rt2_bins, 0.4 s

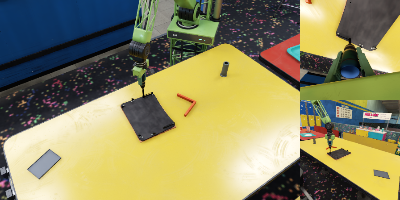R 792 -98 917, -2 0 -100, 99 -12 -2, 36. Base. Camera 1821 346 1971, -63 -25 -73, -33 94 -3

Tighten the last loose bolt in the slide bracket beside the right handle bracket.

0 127 129 127 128 127 186 191 128 128 128
